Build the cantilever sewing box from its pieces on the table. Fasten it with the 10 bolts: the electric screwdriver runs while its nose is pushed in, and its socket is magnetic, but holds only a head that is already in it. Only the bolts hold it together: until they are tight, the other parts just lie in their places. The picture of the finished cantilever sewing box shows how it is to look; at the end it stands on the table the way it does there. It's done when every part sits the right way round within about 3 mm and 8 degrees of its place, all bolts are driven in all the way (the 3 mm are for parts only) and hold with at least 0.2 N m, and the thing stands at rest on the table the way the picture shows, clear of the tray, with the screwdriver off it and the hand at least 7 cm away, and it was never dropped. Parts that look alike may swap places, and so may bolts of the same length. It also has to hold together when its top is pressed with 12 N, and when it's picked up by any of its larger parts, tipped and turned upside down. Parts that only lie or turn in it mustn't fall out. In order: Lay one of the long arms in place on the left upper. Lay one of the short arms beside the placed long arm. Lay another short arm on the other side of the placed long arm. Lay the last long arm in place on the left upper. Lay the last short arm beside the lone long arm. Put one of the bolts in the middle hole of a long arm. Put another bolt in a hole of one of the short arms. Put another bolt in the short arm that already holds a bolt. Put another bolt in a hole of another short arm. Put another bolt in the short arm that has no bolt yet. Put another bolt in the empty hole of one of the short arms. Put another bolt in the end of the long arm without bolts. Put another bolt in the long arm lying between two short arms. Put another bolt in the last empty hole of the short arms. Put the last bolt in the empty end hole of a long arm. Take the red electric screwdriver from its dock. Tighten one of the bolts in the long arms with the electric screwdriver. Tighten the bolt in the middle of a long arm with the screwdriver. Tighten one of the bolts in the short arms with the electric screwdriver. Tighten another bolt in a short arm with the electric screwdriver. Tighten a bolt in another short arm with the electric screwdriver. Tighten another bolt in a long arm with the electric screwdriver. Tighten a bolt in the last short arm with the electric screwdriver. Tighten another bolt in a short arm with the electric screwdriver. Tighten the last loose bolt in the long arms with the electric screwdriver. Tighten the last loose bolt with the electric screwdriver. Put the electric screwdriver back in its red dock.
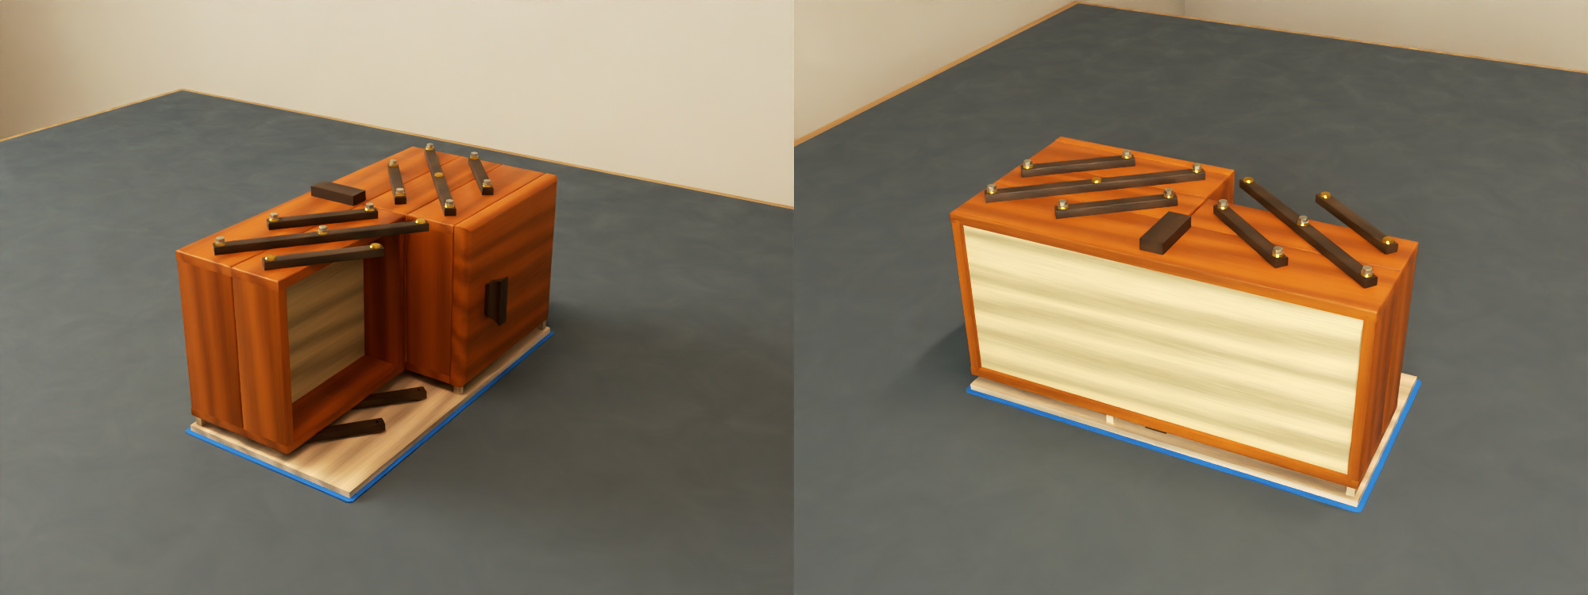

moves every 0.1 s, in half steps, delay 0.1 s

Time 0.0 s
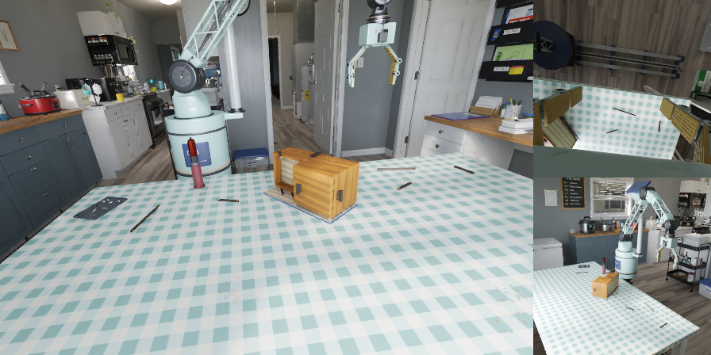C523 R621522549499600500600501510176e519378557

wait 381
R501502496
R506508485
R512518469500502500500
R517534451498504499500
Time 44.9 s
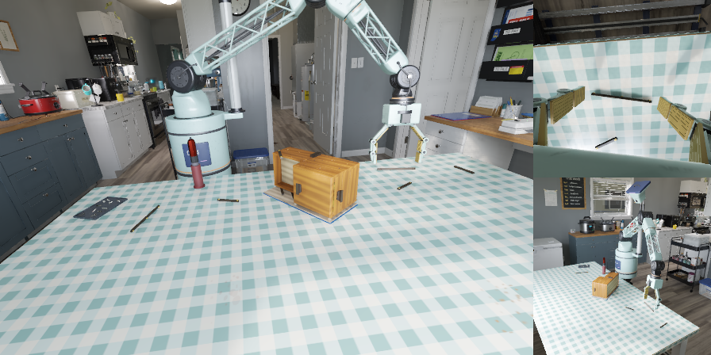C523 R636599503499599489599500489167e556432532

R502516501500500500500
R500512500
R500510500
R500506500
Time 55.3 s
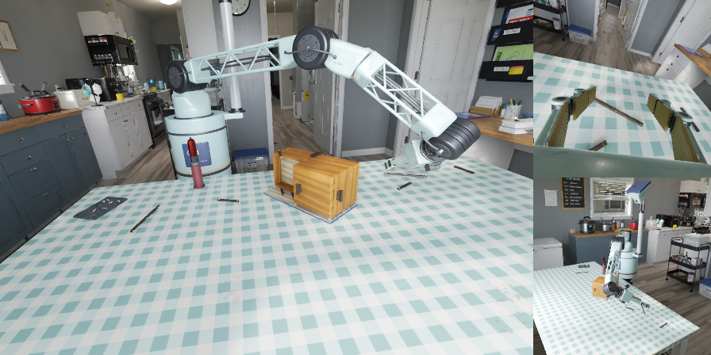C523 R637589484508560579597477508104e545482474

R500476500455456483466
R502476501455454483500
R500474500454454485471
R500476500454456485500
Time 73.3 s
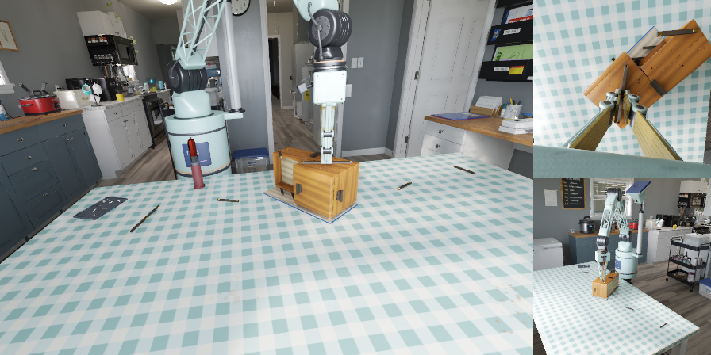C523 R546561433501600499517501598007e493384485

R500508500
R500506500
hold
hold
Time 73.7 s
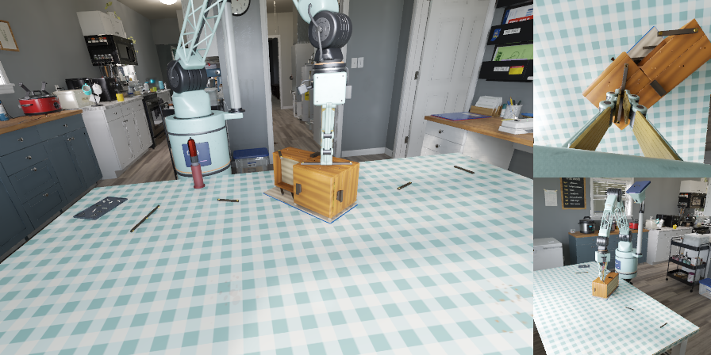C523 R546562433500600499517501599007e494384485

hold
hold
hold
R500504500500500500514
R500504500498500499509
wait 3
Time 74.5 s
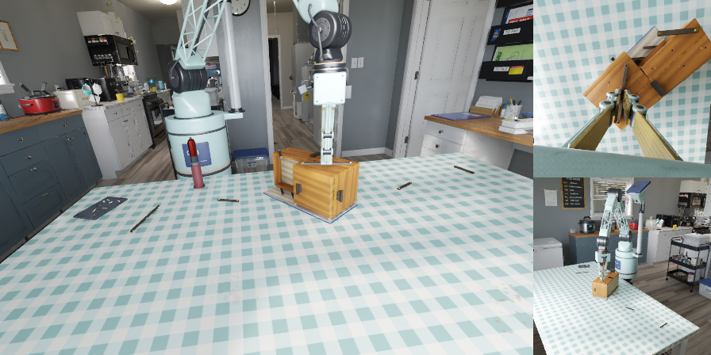C523 R546562433500600498517502599007e494384485

hold
hold
hold
hold
hold
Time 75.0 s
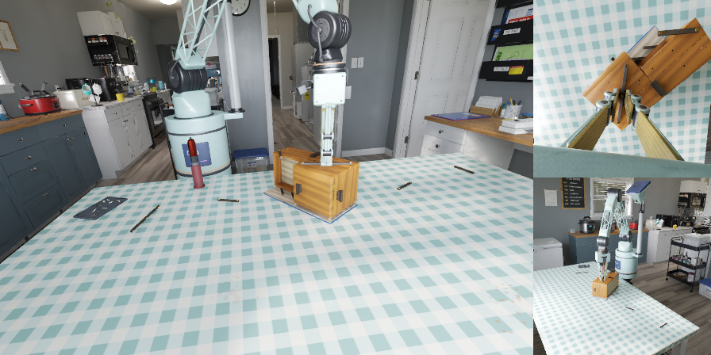C523 R545562433501600499517501599016e494384485

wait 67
R500498500
R500494500
R501484498
R503470500
R514462505502496501500
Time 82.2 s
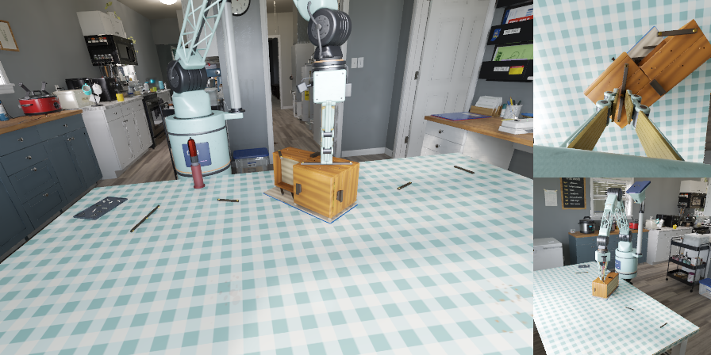C523 R546559433501600498517502599016e492382486

R537462514502488501500
R564472521500484500500
R584488527500480500500
R596508531500476500509
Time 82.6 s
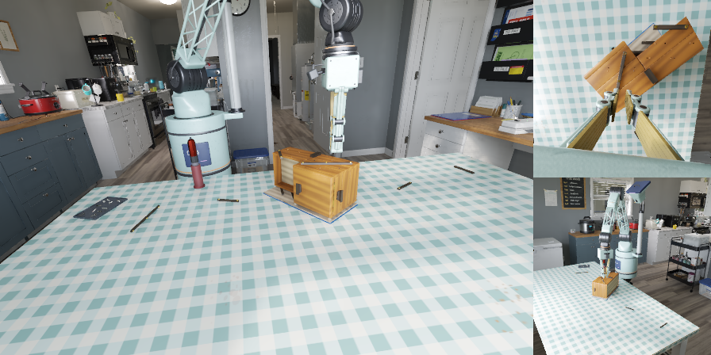C523 R558553437501600499506501600017e497382492

R599522530500476500500
R597528532501478498500
R597532532501476498500
R596538531500476497511
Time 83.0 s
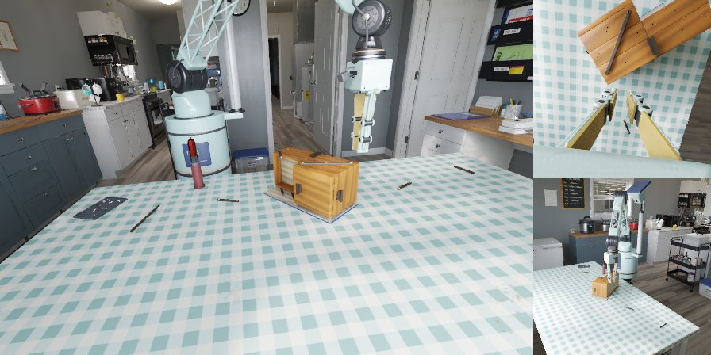C523 R580558444499600500487500599026e511392495

R594542530501476496500
R592544528501476496500
R592546528501478496500
R591550530499478494500
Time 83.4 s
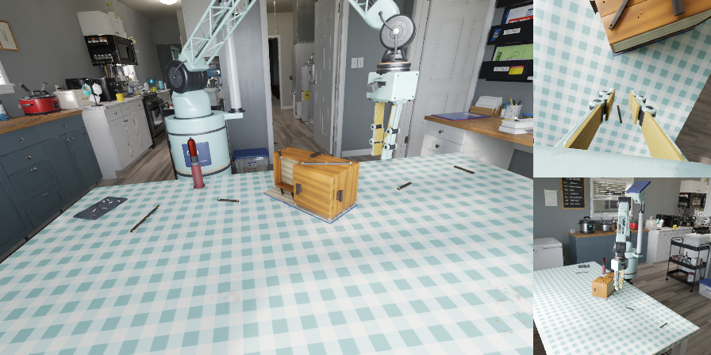C523 R603569452499600500468499595036e525405497

R588554528499476494500
R584558530499476494500
R581564528499476494500
R566566524501480496500
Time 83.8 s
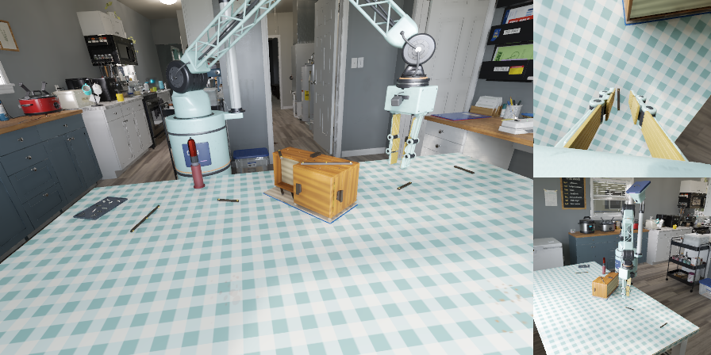C523 R619580458499600500453499588036e538421500

R543566516501484496500
R523554506499490494500
R509534501499496494500
R501518498
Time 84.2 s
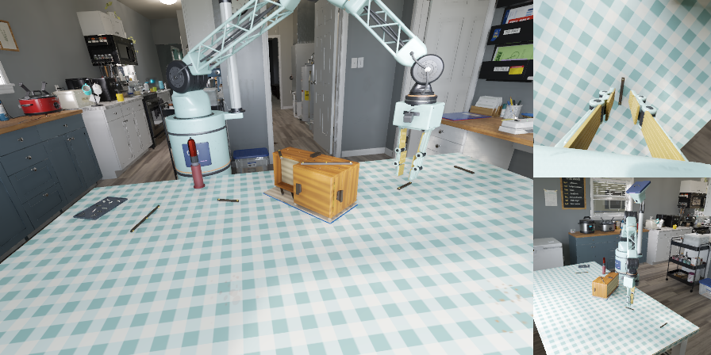C523 R625591460499600501445499584036e544431500

hold
hold
hold
hold
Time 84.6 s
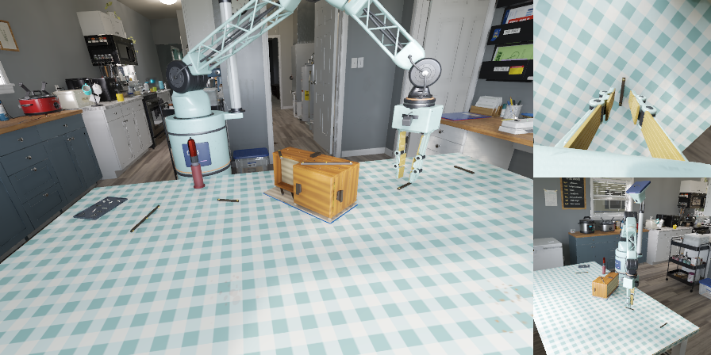C523 R625592460501600500445500584036e544431500

hold
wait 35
R500502500
R500508500
R500516500500500500484
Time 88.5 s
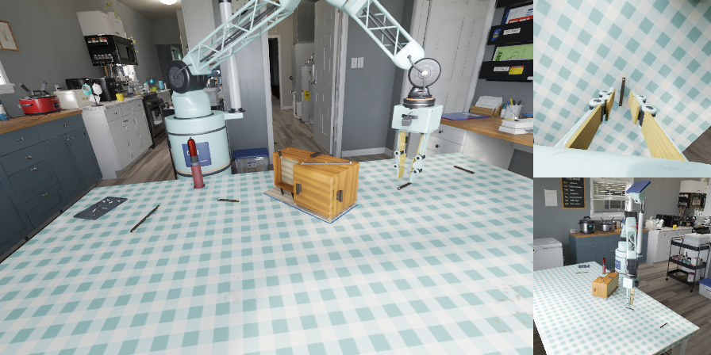C523 R625593460501600500446500584036e544431500

R498524499
R498526499
R500524500
R500516500
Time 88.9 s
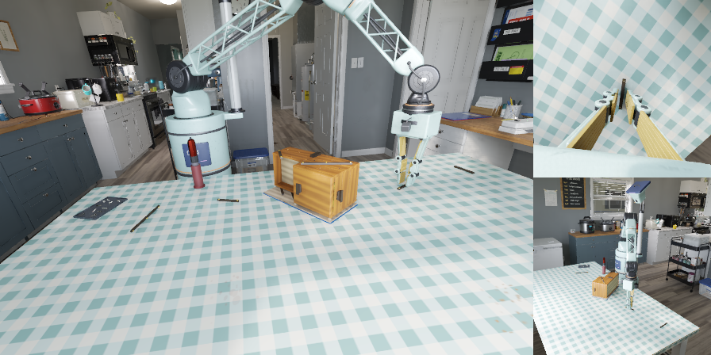C523 R625598459501600501446500584020e545435499

R500510500
R499506502
hold
R500500500
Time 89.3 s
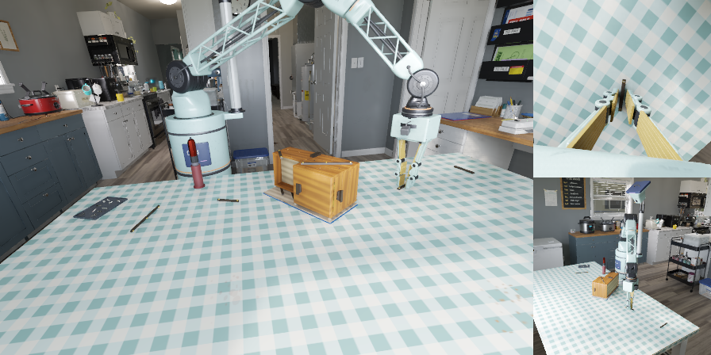C523 R625599460501600500446500584020e546436499

R500500500500498500480
hold
hold
hold
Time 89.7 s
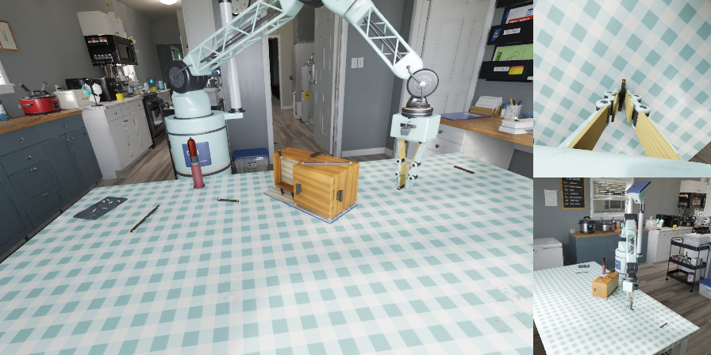C523 R625599460501600500445500583008e546436499

hold
hold
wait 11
R500496500
R501492498
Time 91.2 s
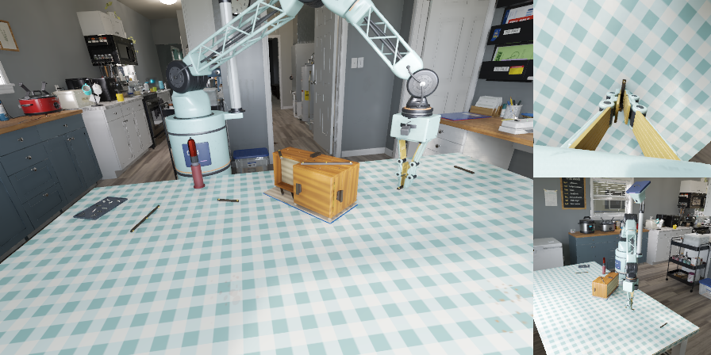C523 R625599460501600500445500583007e546436499

R500482500500502500500
R500470500
R494450498500506500500
R485434497499512502500
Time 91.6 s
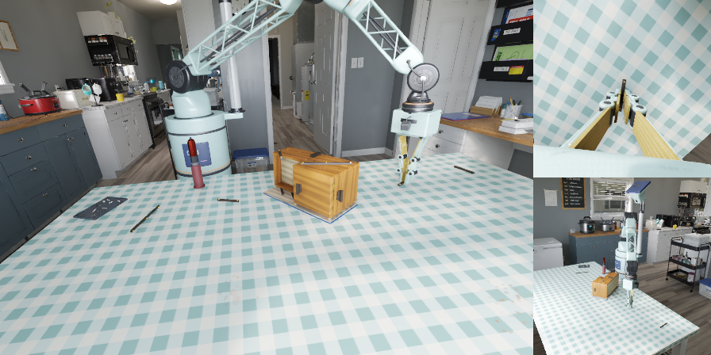C523 R624591459501600500448501585007e544431500

R469420493502518501500
R452418488502520501500
R435422484503522502500
R424428483502522504500
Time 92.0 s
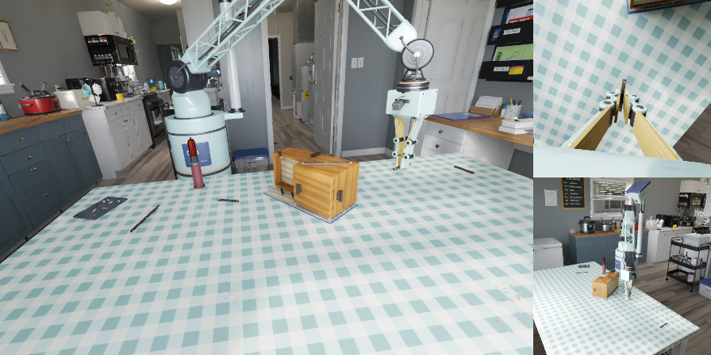C523 R615575457503600499460502592007e534414500

R416436480502522504500
R411442481502522504500
R407450479501522506500
R406456480503522507500
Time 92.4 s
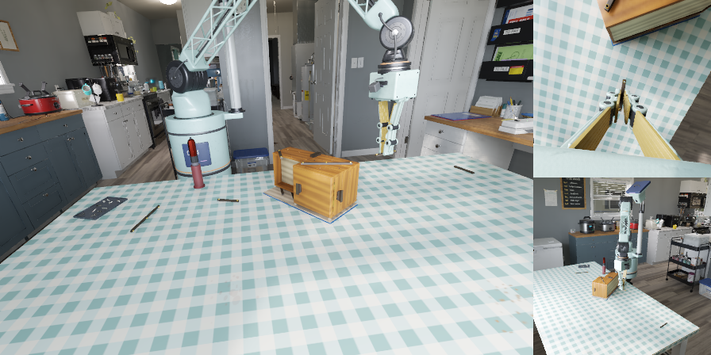C523 R596562453503600499476502597007e519397499

R405460479504524505500
R401464477502524504500
R400468476502522504500
R400474476501522506500
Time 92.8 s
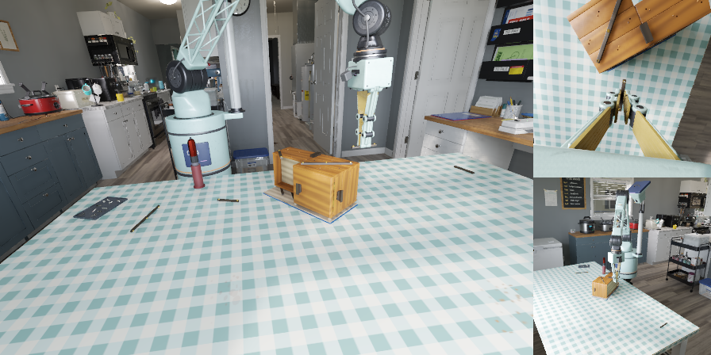C523 R572553447503600500496500600007e505385497

R397482476501522506500
R396490478501522506500
R405506479502520504500
R421526484502518504500
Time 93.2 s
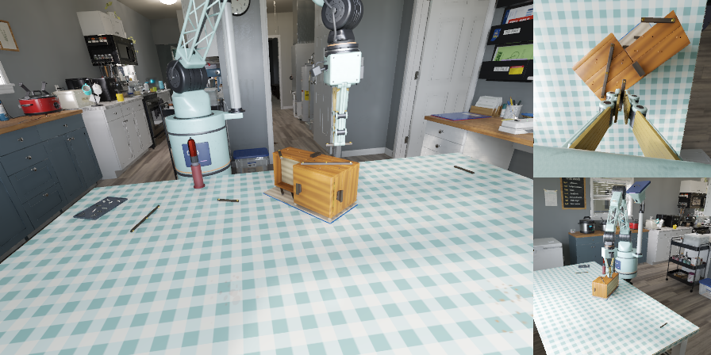C523 R553551443503600500510500599007e493378494

R448538488499514504500
R475538494
R493530500498502503500
R497522500
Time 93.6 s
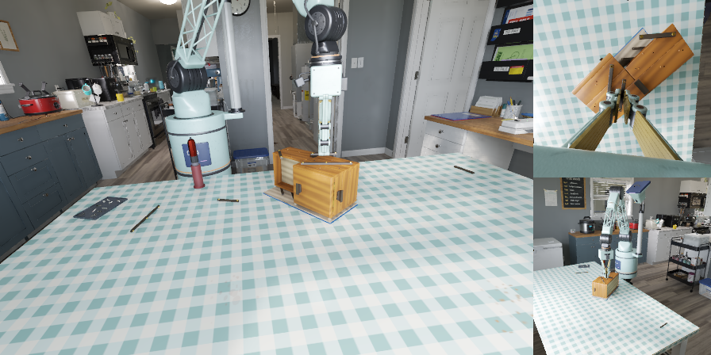C523 R545559442501600500517500599007e492380490

R500512500500500500500
R500504500
hold
hold
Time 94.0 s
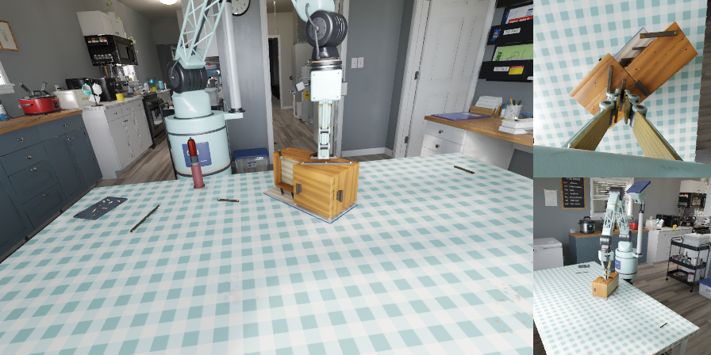C523 R545561442501600500517500599007e493381490

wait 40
R500502500
R500504500
R500504500
R500504500
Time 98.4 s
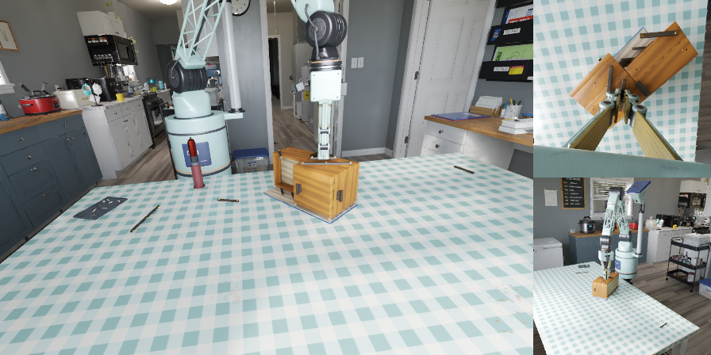C523 R545561442501600500517500599007e493381489

hold
hold
hold
hold
hold
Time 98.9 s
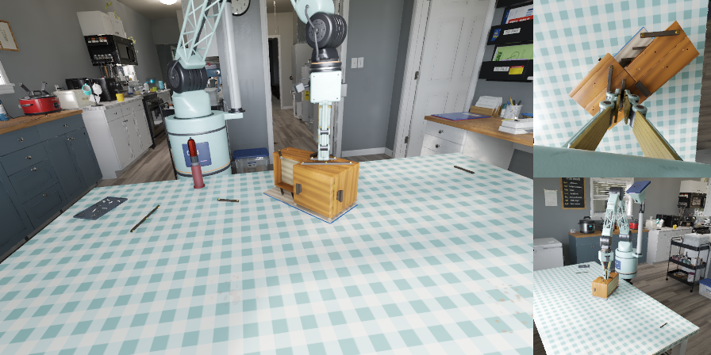C523 R545561442501600500517500599007e494381489

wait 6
R500502500
R500508500
hold
R500504500
hold
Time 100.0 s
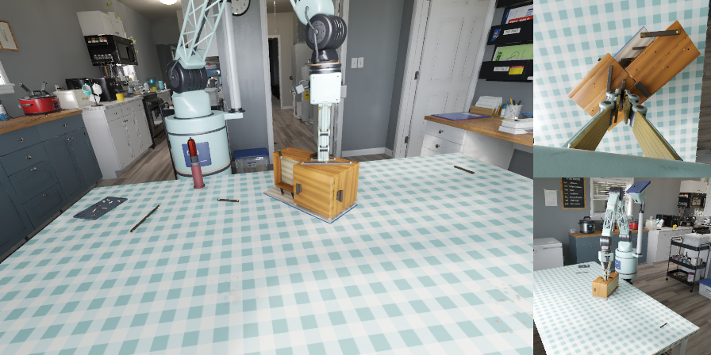C523 R545562442501600500517500599007e494382489

hold
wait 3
R503502500498500499514
R503502500498500499510
hold
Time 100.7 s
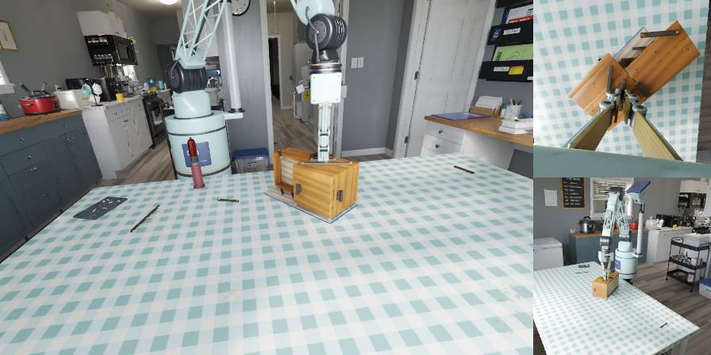C523 R545562442501600500517500599008e494382489

R500502500
hold
hold
hold
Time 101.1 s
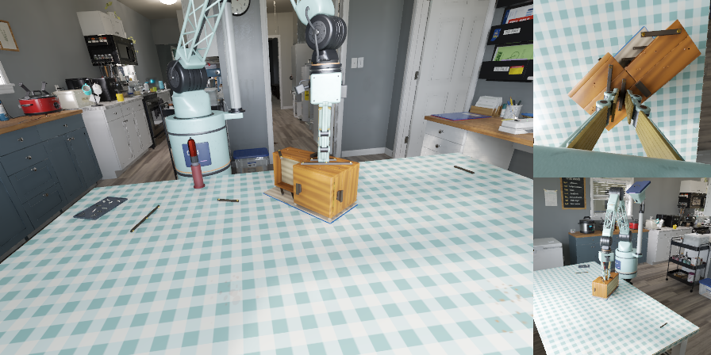C523 R545562442501600499517500599017e494382489

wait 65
R500496500
R500486500
R498468499
R498454499
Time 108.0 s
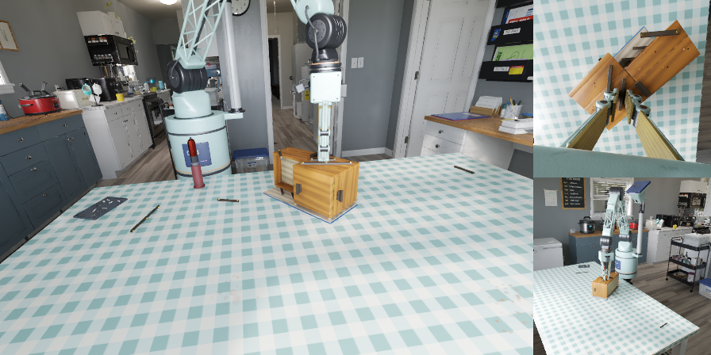C523 R545560442501600499517500599017e492380491

R500456500
R501468498502500501500
R500482500
hold
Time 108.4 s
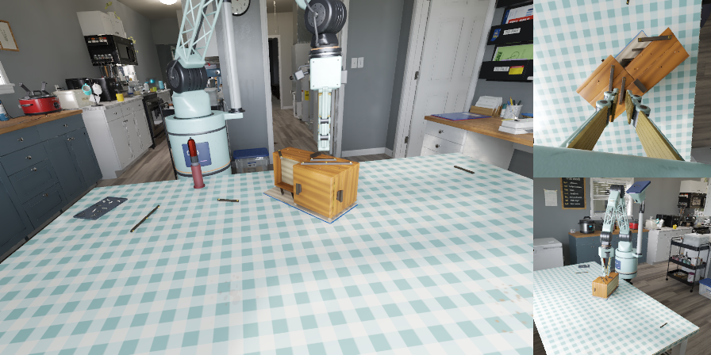C523 R545552441501600500517500599017e489376494

hold
hold
hold
hold
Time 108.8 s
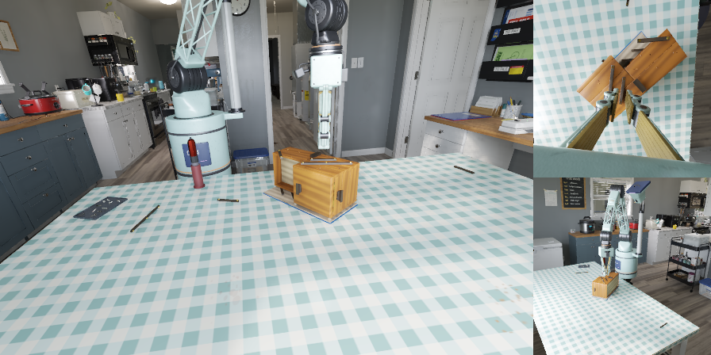C523 R545551441501600500517500599017e489376493

R498500499
B500501500
R498500499
R497500500 B500502500
R494500501
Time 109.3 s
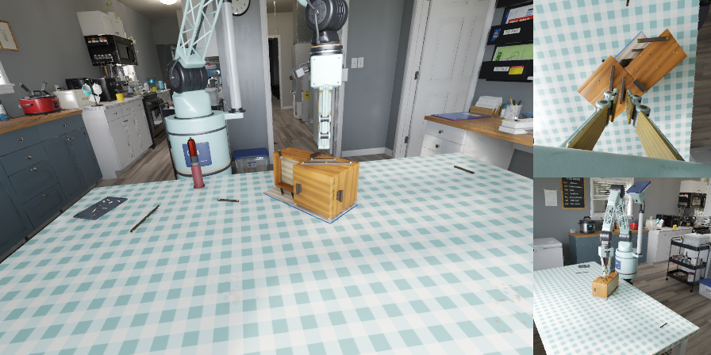C523 R545551441501600500517500599017e489376493

R496500499 B500502500
R494500498 B500503500
R494500498 B500504500
R493500500 B500504500
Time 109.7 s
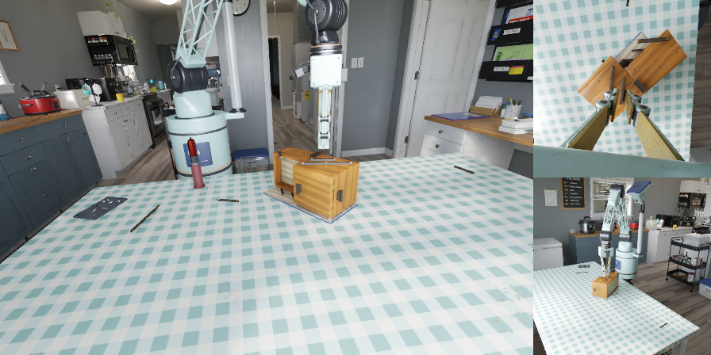C523 R545551441501600500517500599017e490375493

R491500499 B500504500
R491500499 B500504500
R491500499 B500505500
R488500499 B500505500
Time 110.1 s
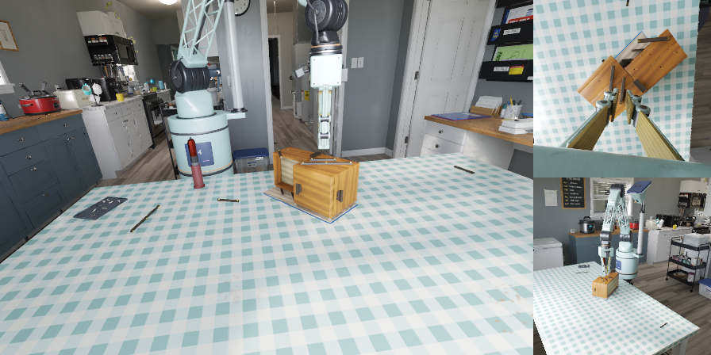C523 R545551441501600500517500599017e491375493

R488500499 B500506500
R488500499 B500506500
R488498499 B500507500
R487498498 B500507500
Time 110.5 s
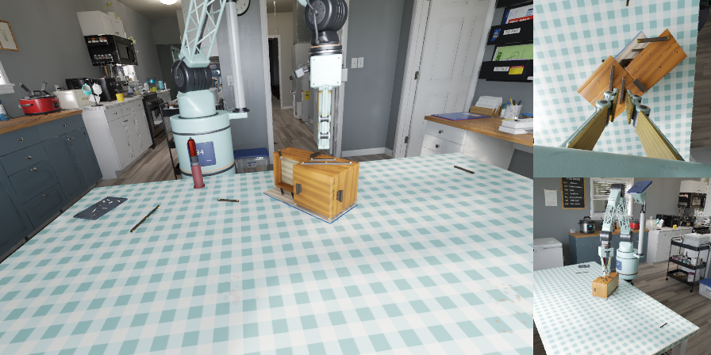C523 R545551441501600500517500599017e492374493

R486500500 B500507500
R484502498 B500507500
R484500498 B500508500
R484500498 B500508500
